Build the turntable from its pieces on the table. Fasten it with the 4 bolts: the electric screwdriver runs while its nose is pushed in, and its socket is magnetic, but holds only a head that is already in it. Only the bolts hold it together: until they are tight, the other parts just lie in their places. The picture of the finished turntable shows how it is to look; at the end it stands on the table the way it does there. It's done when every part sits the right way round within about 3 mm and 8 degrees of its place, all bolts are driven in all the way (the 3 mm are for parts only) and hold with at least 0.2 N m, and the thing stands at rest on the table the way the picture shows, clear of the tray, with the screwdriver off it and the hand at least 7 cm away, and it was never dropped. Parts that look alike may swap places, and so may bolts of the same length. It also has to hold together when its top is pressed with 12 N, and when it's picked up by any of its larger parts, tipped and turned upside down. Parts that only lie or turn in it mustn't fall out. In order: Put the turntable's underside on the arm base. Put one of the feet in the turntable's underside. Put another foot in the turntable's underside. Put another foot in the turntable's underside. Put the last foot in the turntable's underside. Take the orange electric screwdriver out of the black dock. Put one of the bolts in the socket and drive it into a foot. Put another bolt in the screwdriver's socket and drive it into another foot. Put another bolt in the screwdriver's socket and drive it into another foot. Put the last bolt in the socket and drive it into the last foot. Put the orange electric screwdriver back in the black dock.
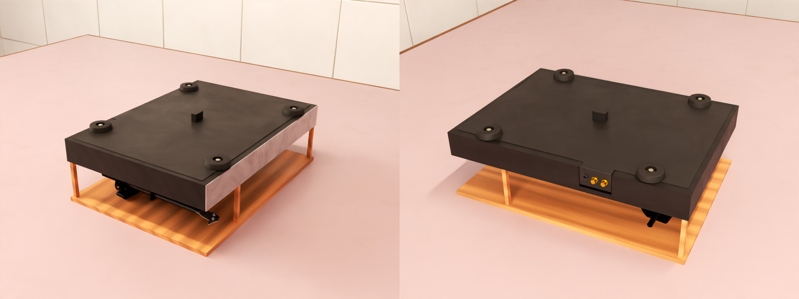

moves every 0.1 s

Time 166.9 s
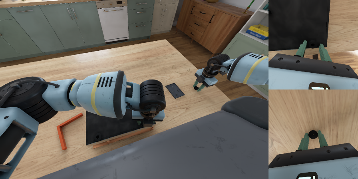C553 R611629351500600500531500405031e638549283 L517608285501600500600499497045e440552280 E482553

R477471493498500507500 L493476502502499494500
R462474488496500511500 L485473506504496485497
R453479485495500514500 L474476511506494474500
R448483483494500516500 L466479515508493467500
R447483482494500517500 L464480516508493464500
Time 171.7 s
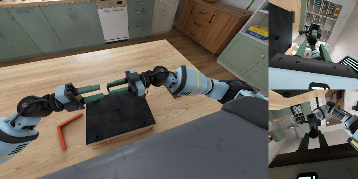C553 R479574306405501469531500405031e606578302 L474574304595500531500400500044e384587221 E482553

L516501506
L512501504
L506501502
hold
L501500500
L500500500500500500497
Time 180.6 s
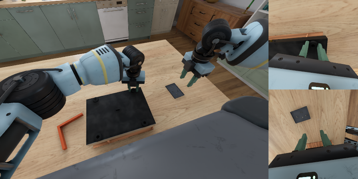C553 R567587328500600500531500405046e634542290 L504610331500600500600500497030e445547282 E482553

hold
hold
hold
hold
hold
hold
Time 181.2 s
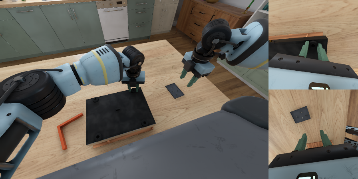C553 R567587328500600500531500405046e634542290 L504610332500600500600500497030e445547282 E482553

hold
hold
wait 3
L500502499
hold
L500500500
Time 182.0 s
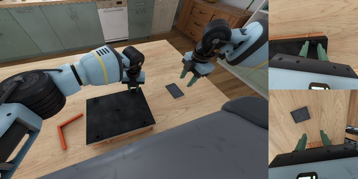C553 R567587328500600500531500405046e634542290 L504610331500600500600500497030e445548282 E482553

hold
L500499500
hold
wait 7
L500500500500500500513
hold
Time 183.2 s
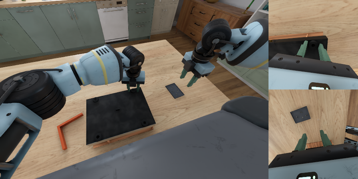C553 R567587328500600500531500405046e634542290 L504610331500600500600500497043e445547282 E482553

hold
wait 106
L500497500
L500493500
L500488500
L500485500
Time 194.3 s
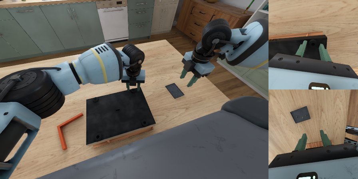C553 R567587328500600500531500405046e634542290 L504607331500600500600500497043e445546282 E482553

L500484500
L500485499
L500490500
hold
hold
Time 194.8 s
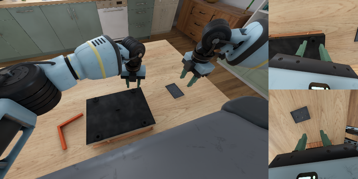C553 R567587328500600500531500405046e634542290 L504601331500600500600500497043e444543282 E482553

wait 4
B500501500
B499504500
B498507500
L499500499 B498511500
B497514500
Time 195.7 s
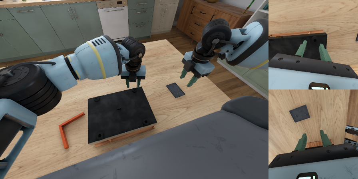C553 R567587328500600500531500405046e634542290 L504601331500600500600500497043e444543282 E482553

B497517500
B496519500
B495522500
B495525500
B494527501
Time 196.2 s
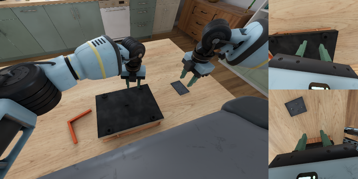C553 R567587328500600500531500405046e634542290 L504601331500600500600500497043e444543282 E482553

B494530501
B493532500
B493534500
B493535500
B492536500
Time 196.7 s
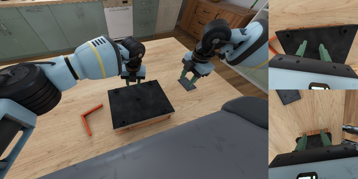C553 R567587328500600500531500405046e634542290 L504601331500600500600500497043e444543282 E482553

B492538500
B492539501
B492539501
B492539500
B492539500
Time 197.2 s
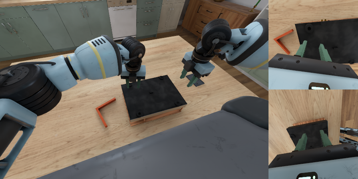C553 R567587328500600500531500405046e634542290 L504601331500600500600500497043e444543282 E482553

B491539500
B491539500
B492538500
B493537501
B493536501
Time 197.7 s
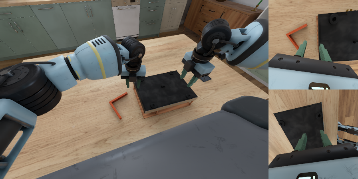C553 R567587328500600500531500405046e634542290 L504601331500600500600500497043e444543282 E482553

B493535500
B493533500
B493530500
B494528500
B495526500
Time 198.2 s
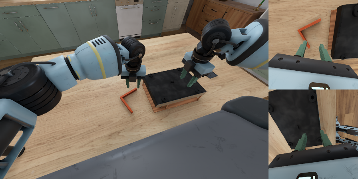C553 R567587328500600500531500405046e634542290 L504601331500600500600500497043e444543282 E482553

B495523500
B495521500
B496518500
B497515500
B498511500
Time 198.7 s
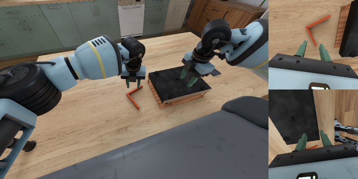C553 R567587328500600500531500405046e634542290 L504601331500600500600500497043e444543282 E482553

B498508500
B499505500
hold
hold
hold
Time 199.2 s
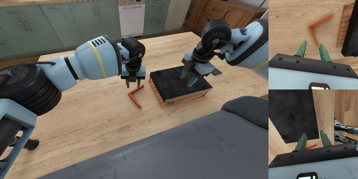C553 R567587328500600500531500405046e634542290 L504601331500600500600500497043e444543282 E482553

hold
hold
hold
hold
hold
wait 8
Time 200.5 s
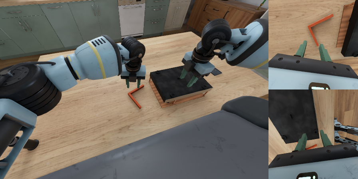C553 R567587328500600500531500405046e634542290 L504601331500600500600500497043e444543282 E482553

L500500500500500500507
L494498496500502500500
L484495491500504500500
L472492486500506500500
L464489481500509500500
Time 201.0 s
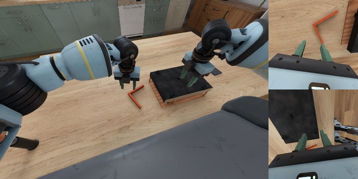C553 R567587328500600500531500405046e634542290 L495599327500600500599500490050e436542281 E482553

L458487479500510500500
L456486478499511500500
L456486477499511500500
L456486476499511500500
L457486475499511500500
